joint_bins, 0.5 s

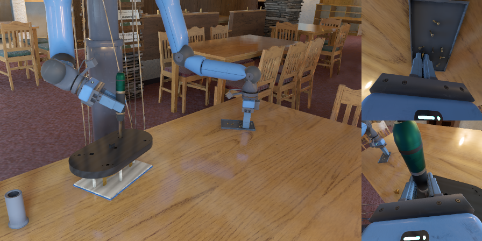R joints 12 1 104 60 -86 110, 517 -108 215, 38 80 -46, 91 -42 0, 30. L joints 38 12 77 0 -89 14, 418 480 16, 1 -1 -100, -78 62 -1, 7. Torso joints 724. Base. Camera 1478 -372 573, -83 41 -38, 43 90 3

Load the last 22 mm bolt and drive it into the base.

128 128 128 128 128 128 1 128 127 129 128 129 128 1 128 128 128 128
